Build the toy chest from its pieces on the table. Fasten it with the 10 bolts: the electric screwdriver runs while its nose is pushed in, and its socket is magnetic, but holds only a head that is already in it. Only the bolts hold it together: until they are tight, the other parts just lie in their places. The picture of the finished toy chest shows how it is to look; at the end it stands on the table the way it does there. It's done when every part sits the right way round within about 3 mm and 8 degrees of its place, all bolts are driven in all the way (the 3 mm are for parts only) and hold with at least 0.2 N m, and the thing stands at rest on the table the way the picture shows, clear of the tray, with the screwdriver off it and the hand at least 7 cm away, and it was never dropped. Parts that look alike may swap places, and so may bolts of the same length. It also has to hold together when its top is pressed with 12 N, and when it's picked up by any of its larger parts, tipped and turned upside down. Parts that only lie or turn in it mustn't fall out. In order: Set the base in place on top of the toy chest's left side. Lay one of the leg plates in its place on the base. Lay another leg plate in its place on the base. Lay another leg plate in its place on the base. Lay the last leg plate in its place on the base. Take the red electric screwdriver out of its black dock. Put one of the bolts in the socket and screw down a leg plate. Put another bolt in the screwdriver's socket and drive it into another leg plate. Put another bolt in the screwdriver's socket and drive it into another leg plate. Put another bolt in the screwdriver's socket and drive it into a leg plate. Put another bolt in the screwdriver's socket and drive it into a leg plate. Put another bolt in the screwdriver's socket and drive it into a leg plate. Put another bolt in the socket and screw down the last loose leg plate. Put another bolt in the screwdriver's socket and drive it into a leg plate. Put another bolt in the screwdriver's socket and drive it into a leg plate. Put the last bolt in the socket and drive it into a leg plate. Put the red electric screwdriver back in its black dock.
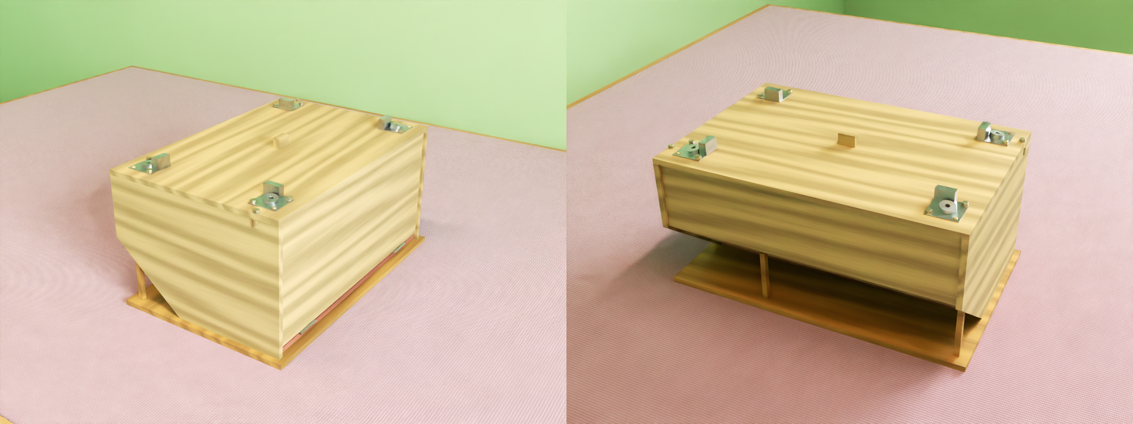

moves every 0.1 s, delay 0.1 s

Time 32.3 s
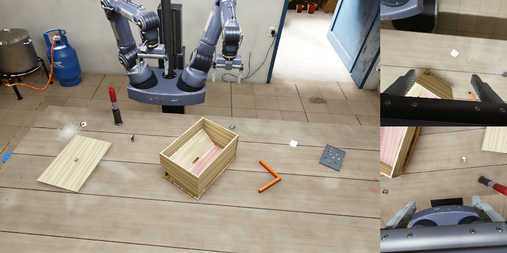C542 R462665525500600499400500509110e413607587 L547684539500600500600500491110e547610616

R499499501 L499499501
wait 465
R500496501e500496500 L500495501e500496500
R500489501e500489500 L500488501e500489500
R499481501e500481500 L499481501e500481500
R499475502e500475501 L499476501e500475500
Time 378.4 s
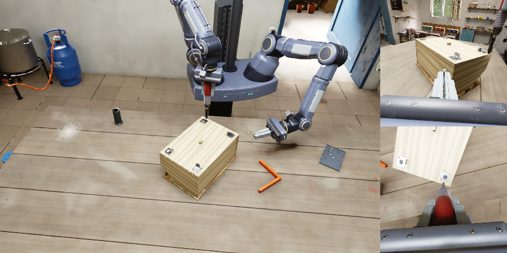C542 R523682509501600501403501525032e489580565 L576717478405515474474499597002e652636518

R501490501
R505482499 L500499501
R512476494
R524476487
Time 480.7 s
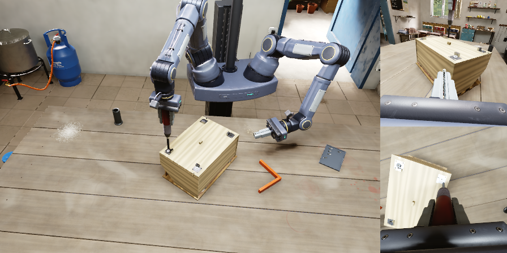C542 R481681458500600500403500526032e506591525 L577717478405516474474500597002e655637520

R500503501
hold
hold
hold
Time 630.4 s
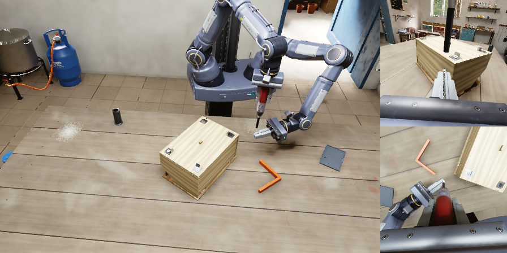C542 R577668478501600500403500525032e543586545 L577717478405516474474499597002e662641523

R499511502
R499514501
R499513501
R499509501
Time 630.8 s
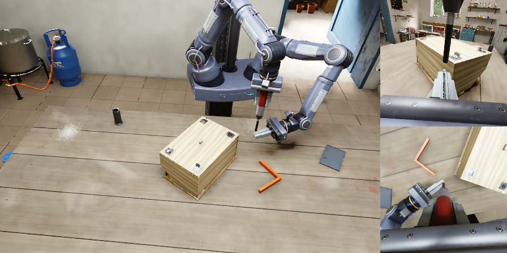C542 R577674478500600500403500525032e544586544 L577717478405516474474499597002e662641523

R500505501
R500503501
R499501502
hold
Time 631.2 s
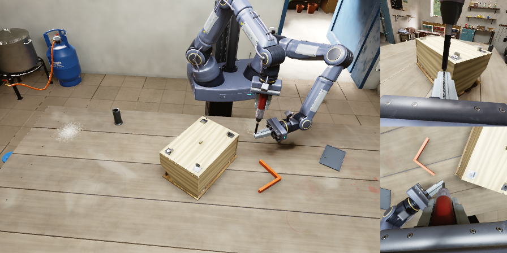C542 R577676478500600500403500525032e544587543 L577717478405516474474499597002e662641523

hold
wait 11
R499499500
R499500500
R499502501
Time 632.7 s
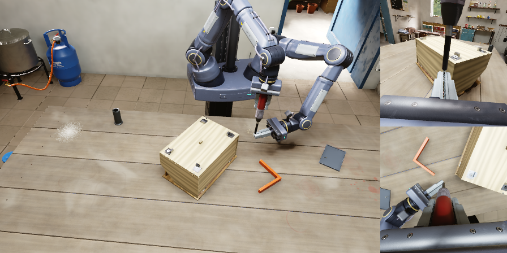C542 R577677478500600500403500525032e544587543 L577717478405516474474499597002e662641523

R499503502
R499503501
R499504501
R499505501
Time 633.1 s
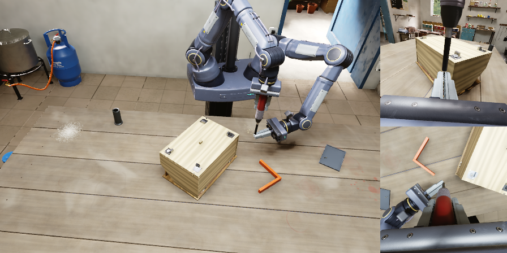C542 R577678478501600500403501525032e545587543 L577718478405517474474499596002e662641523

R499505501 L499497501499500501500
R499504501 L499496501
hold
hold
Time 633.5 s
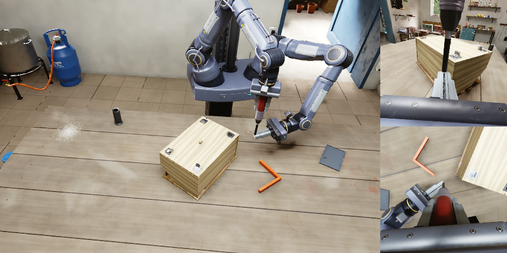C542 R577679478500600501403500525031e545588542 L577718478405517474474499596002e662641523

hold
R499501501
R499500501
R499498501
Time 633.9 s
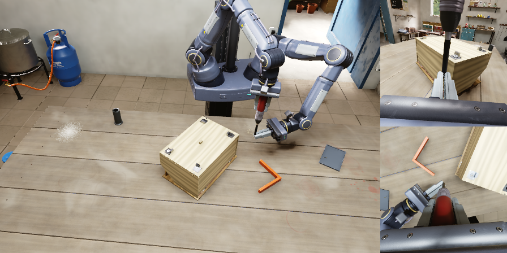C542 R577679478500600501403500525032e545588542 L577717478405517474474500597002e662641523

R499498501
hold
hold
R499500502
hold
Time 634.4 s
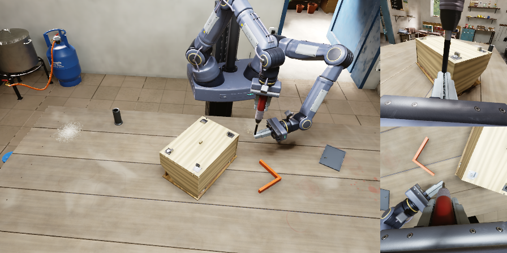C542 R577678478500600500403500525032e545588542 L577717478405516474474500596001e662641523

hold
hold
hold
hold
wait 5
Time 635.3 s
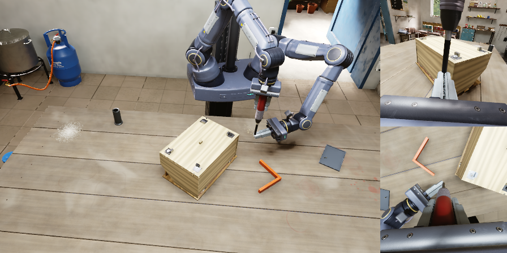C542 R577678478500600500403500525032e545587543 L577717478405516474474500597001e662641523

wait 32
L499499501500500500514
R499499501 L499499501500500500513
hold
hold
R500499501
hold
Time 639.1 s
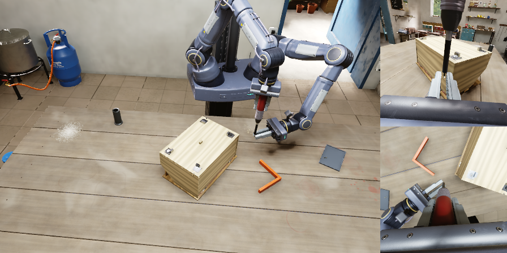C542 R577678478500600501403500525032e545587542 L577717478405516474474500597014e662641523

hold
R498494501 L504500502
R497488501 L510501504
R488484506 L519502506
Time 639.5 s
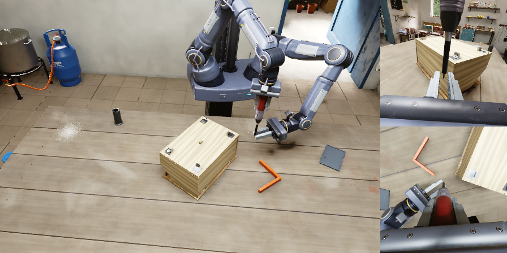C542 R577678478500600501403500525032e545587542 L577717478405516474474500597014e662641523

R477484512 L525502508
R464486518 L522502506497501498500
R457488522 L514502503494501495500e501494503
R453491523 L512504500487503490500
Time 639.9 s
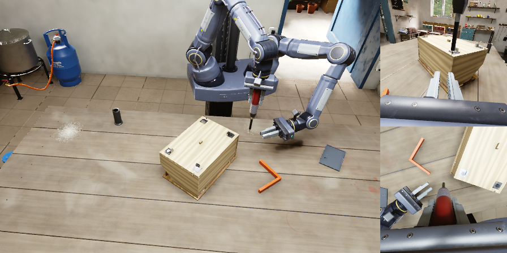C542 R568672482501600500403501525032e536583547 L586718481405517474474501597014e666640526

R453493523 L516506500481505486500
R452496524 L522508500477507482500
R454499525 L523509500476509481500
R454501524 L523509500476510480500
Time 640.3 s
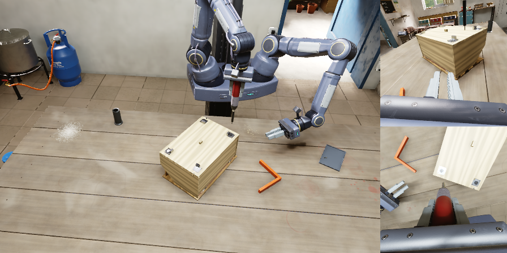C542 R549670492501600500403501525032e518578556 L594721480407528475483529594014e666635528

R453503524501501500500 L524509500476512480500
R459504521 L524508500477513480500
R466505518 L525508500477514481503
R478506513500500501500 L526508500477516481500
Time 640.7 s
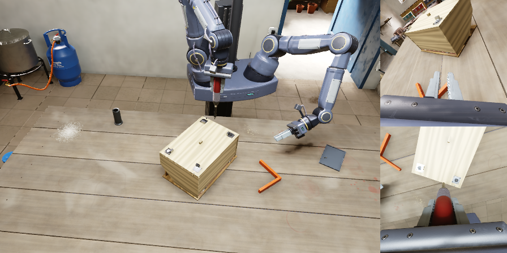C542 R531672501501600501403501526032e497578563 L604725480414546477511560579014e666630531

R489507507 L526509500479517481500
R496508503 L526508499479518481500
R498507502 L525508500480519482497
R499504501 L525508500481520482500
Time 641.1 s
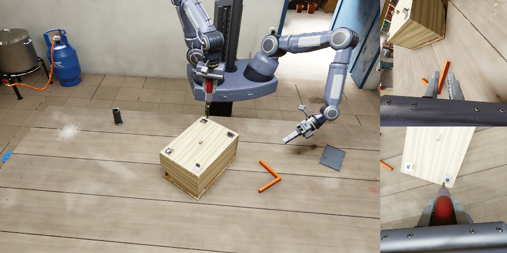C542 R524675504500600501403500525032e491580564 L615728480424562480546573550017e666626533

L526508500482521481495
R500499501 L525508500483522482500
L526508500484523482500
L526507501485524483500
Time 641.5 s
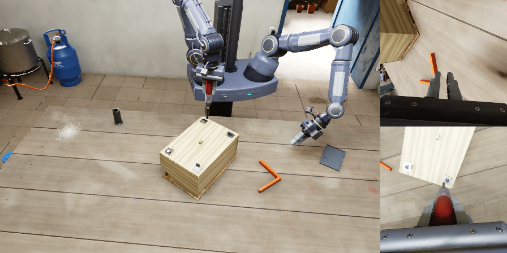C542 R524677504500600501403500526032e492580564 L625732479436575483574566512012e665623534

L526507501486525483500
L526507500488526483500
L526507500489526483500
L526508501490527484500
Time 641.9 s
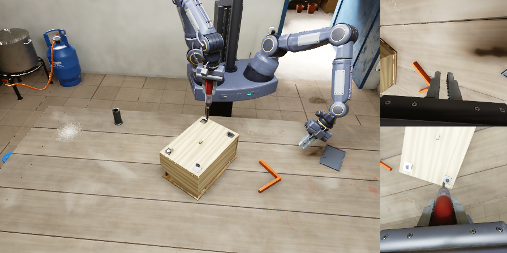C542 R524677504500600501403500526032e492580564 L637735479451586487585544471012e664622534

L526507501491527485500
L526507501492528485500
L525506501494528485500
L526507501495529485500e491500492
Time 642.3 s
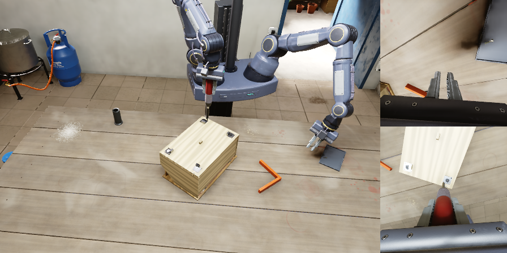C542 R524677504500600501403500526032e492580564 L648739479467594492573520434012e662622533

L527507501496530485503
L527506501497529486500
L526505501499529486500
L524506500500527488500
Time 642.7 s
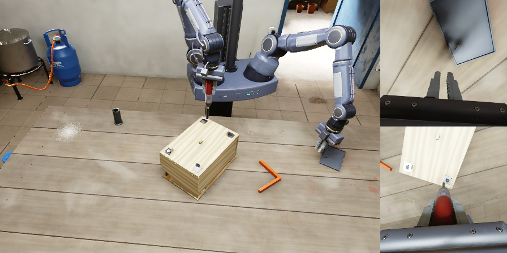C542 R524677504500600501403500526032e492579564 L659742480485599496540503408012e660622530

L521507500501525489495
L515510501501517493500
L506511501500507497500
L501508501500502499505
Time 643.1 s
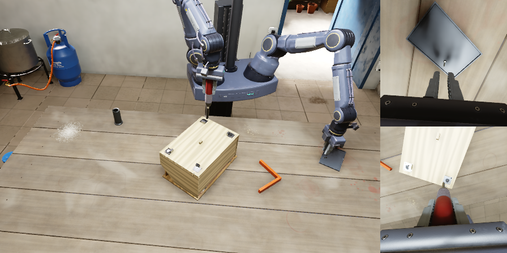C542 R524677504500600501403500526032e492579564 L668745479499600500507500400015e658625527

hold
hold
hold
hold
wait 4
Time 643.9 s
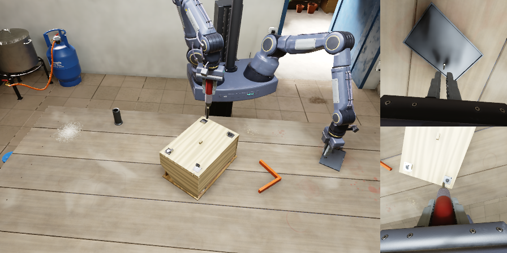C542 R524677504500600501403500526032e492579564 L668747479500600500505500400010e658626526

hold
hold
hold
hold
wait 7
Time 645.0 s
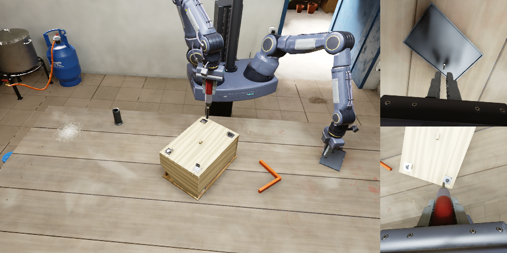C542 R524677504500600501403500526032e492579564 L668747479500600500505500400010e658626526

hold
hold
hold
hold
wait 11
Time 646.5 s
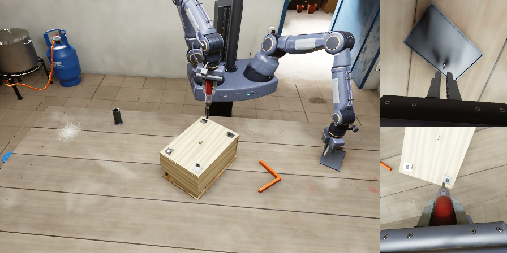C542 R524677504500600501403500526032e492579564 L668747479500600500505500400010e658626526

hold
hold
hold
hold
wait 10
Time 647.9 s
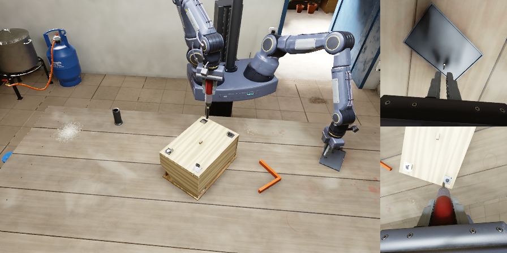C542 R524677504500600501403500526032e492579564 L668747479500600500505500400010e658626526

hold
hold
hold
hold
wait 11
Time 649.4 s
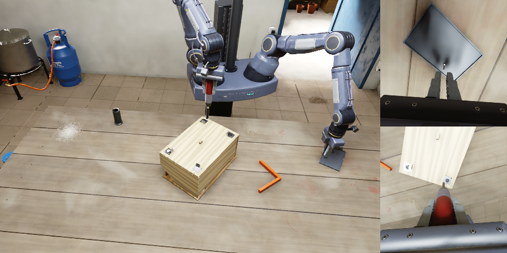C542 R524677504500600501403500526032e492579564 L668747479500600500505500400010e658626526

hold
hold
hold
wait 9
R500499501 L502503501
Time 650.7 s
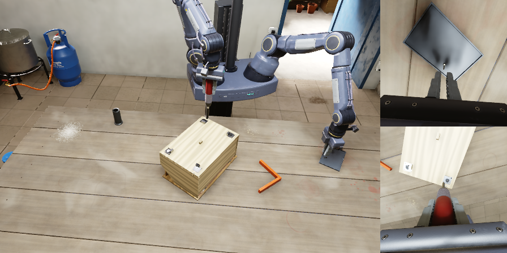C542 R524677504500600501403500526032e492579564 L668747479500600500505500400010e658626526

R499500501 L505508501
R499501501 L508512501499501500500
R500501501 L509514501499502500500
R500501501 L506512501
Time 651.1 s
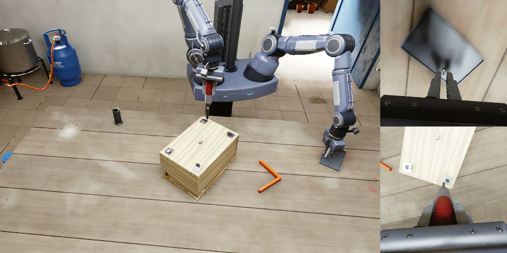C542 R524677504500600501403500526032e493579564 L670751480500600500504500400010e660629526

R500501501 L504508501
R499500500 L501505500
R499500499 L500504501
R500500500 L499503501
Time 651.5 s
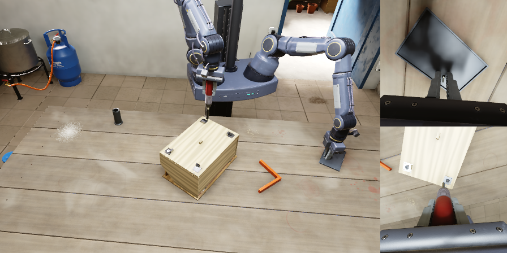C542 R525678504500600501403500525032e494579563 L672755480500600500503500400010e661633525

hold
R501500503
R500499503
R499498503
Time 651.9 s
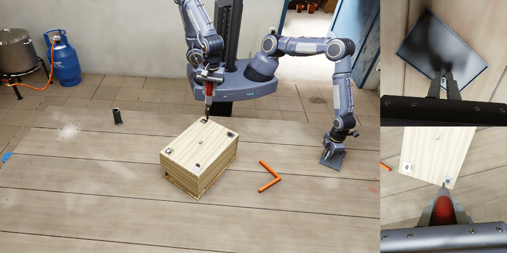C542 R525678504500600501403500526032e494579563 L672755480500600500503500400010e661633525

R497498502
hold
R498498500
R499498499
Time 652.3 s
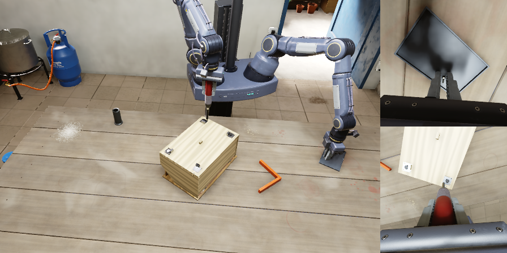C542 R524678504501600501403500526032e493579564 L672755480500600500503500400010e661633525

R500498499
R501499500
R501499502
hold
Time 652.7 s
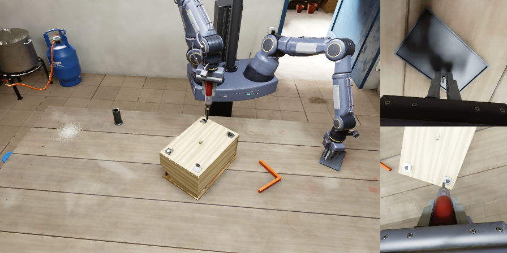C542 R524678504500600501403500526032e494579563 L672755480500600500503500400010e661633525

hold
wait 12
L499500501500500500503
R499500501
R499502501
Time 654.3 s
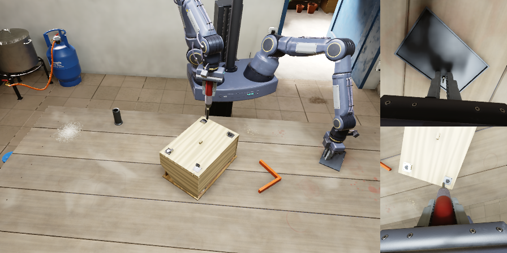C542 R524678504500600501403500526032e494579563 L672755480500600500503500400010e661633525

R499503501
R500503502 L500500501500500500503
R500502502 L502500500500500500495
L504500498
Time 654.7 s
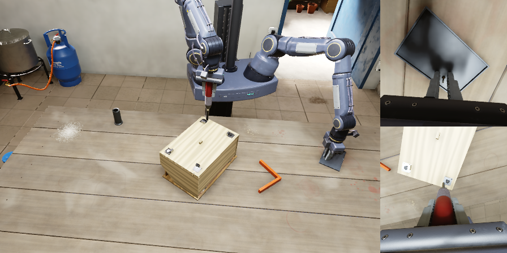C542 R524680504500600501403500526032e495579563 L672755480500600500503500400013e661633525

L506500497
R500501501 L506499497500500500503
hold
hold
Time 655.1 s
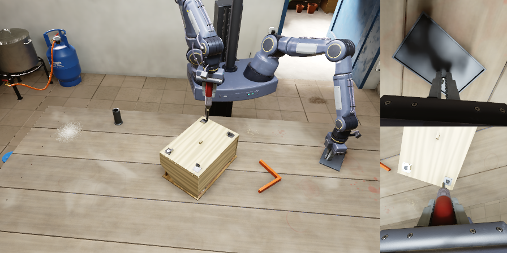C542 R524680504500600501403500525032e495579563 L674755478500600500503500400007e662635525

L497499501
R499501501 L493499500
L490499500
L491499500500500500490
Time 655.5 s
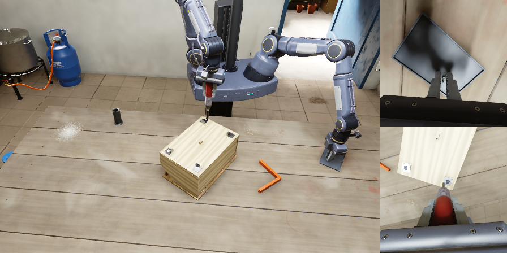C542 R525680504500600501403500525032e496579563 L673755478500600500503500400010e662635525

R499502502e506500501 L494499501
hold
L499499501
hold
